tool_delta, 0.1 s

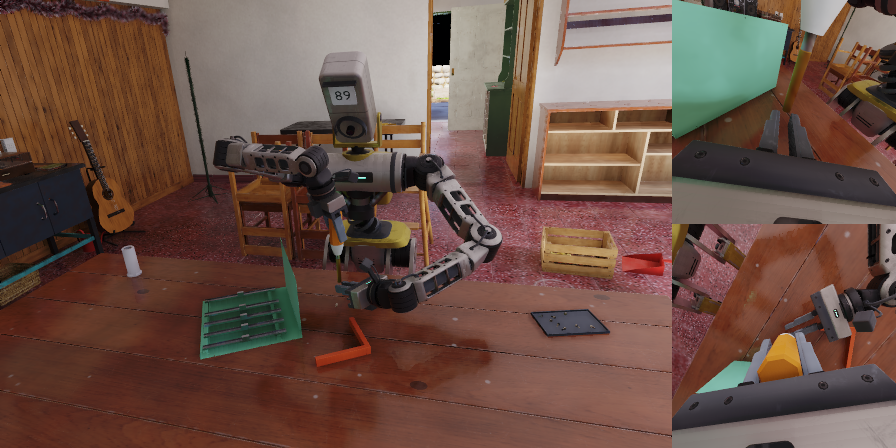R -22 430 1012, 23 97 13, 51 -1 -86, 33. L -19 580 1001, -67 24 70, 73 0 69, 14. Base. Camera 1417, -2 37 93, 100 6 0

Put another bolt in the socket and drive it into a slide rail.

R500500499500500500490 L500500500
